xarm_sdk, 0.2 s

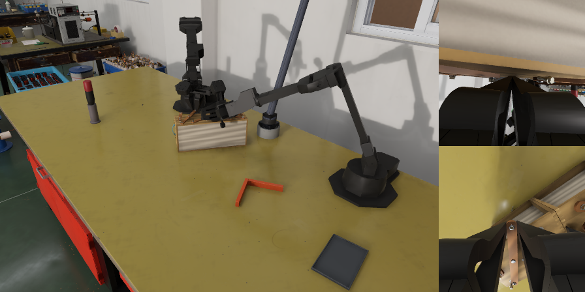R 272 -178 137, 1 2 -100, -46 89 1, 12. L 245 -104 136, -27 -85 -46, 96 -29 -1, 0. Camera 1002 781 664, -58 -64 -50, -74 67 1
right.set_servo_cartesian([271.6, -178.4, 136.7, 179.1, 1.1, -152.7])
right.set_gripper_position(156)
left.set_servo_cartesian([245.0, -104.2, 135.9, -178.2, 62.6, 74.6])
left.set_gripper_position(0)

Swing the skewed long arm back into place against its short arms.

right.set_servo_cartesian([271.6, -178.6, 136.6, 179.2, 1.1, -152.7])
right.set_gripper_position(27)
left.set_servo_cartesian([245.0, -104.3, 135.9, -178.4, 62.6, 74.3])
